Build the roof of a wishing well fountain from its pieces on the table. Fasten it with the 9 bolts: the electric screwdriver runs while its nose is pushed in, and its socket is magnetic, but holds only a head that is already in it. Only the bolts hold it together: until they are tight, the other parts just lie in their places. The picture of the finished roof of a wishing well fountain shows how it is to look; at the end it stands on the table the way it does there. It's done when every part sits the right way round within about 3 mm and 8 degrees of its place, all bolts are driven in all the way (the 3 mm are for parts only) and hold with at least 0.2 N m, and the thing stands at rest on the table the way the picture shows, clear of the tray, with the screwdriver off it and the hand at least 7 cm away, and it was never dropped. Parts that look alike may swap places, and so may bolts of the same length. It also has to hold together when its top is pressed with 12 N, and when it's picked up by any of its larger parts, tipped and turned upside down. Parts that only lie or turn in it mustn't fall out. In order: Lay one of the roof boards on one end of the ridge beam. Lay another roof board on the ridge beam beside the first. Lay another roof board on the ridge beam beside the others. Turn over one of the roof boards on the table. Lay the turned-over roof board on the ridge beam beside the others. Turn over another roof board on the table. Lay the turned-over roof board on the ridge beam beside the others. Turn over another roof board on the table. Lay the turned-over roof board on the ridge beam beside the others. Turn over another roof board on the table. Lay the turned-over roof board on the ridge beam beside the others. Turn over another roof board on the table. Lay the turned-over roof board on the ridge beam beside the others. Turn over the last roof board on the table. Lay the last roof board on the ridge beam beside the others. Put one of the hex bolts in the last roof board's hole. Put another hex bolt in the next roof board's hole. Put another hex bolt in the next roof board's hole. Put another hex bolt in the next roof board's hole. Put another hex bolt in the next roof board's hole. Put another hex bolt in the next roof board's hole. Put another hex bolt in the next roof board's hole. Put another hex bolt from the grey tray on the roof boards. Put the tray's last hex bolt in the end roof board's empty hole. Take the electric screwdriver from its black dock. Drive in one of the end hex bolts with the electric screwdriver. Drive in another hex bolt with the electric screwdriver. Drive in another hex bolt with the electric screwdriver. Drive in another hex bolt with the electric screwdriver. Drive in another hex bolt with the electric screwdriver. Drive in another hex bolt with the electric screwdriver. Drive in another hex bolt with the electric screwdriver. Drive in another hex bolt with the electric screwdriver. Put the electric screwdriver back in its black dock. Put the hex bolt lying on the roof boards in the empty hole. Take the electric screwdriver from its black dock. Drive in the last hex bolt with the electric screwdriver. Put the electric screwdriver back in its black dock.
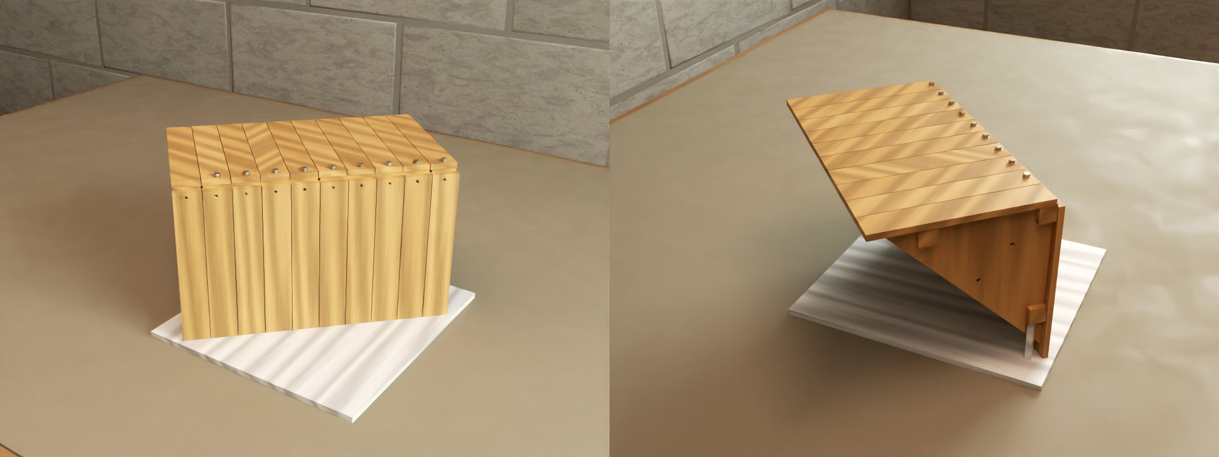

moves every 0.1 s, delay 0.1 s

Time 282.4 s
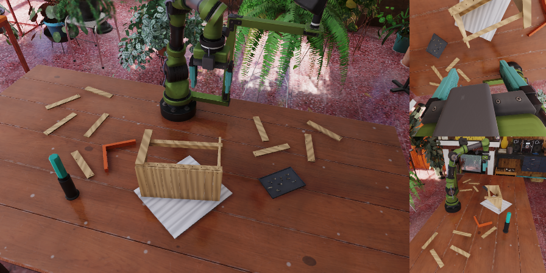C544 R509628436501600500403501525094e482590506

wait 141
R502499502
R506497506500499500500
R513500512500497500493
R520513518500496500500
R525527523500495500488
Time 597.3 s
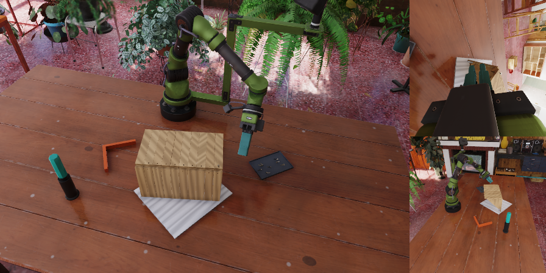C544 R539678414480574435460434437011e493599487

R514514509501529475500
R514514510501530476500
R513514510502530477500
R512514509502531478500
R512514509502532479500
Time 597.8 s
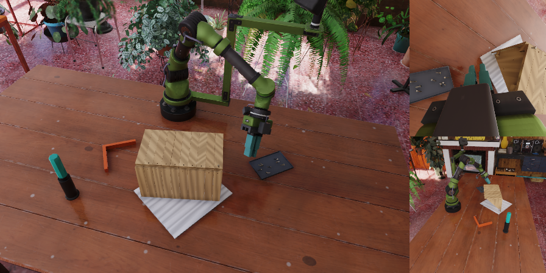C544 R546686420484585451407470479011e496602483

R512515509503533480500e503509488
R512515509503534481500
R512515509504534483500
R513516510504534484500
R513516510504535485500
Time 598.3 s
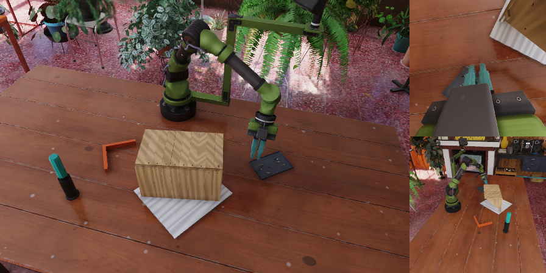C544 R553695426487594468408501540011e499607477

R513516510504536487500
R513516509505536488500
R513516509505537489500e506512489
R512516509505537490500
R512516509506537492500
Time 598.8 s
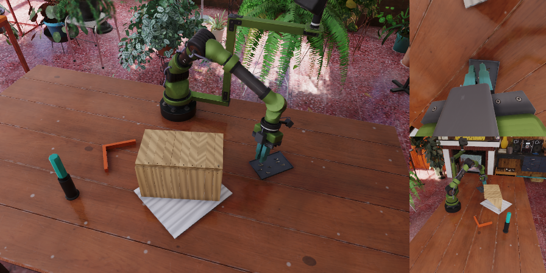C544 R559702431490598483450510586011e503613472

R512516508506537493500
R511516508506534495500
R510515508505530496500
R507515506504522498500
R504514503502514499500
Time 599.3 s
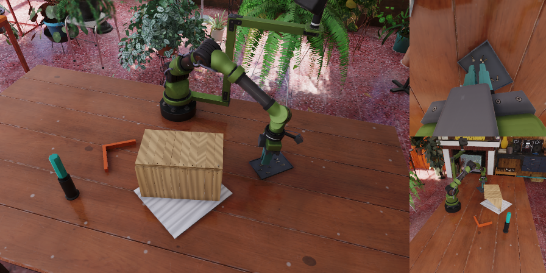C544 R565711435494600499511501599011e508619469

R502509502501507499500
hold
hold
hold
hold
hold
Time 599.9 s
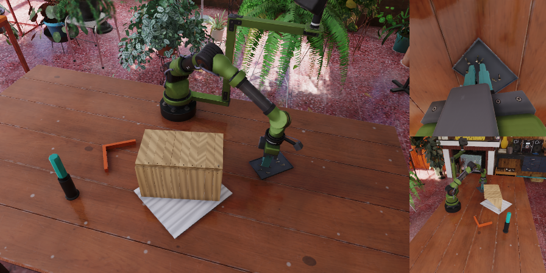C544 R566714436495600501520500598011e509620469

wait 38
R501500500
R508503499
R515506497
R518508496e512517495
R518508497500501500500
R512509498
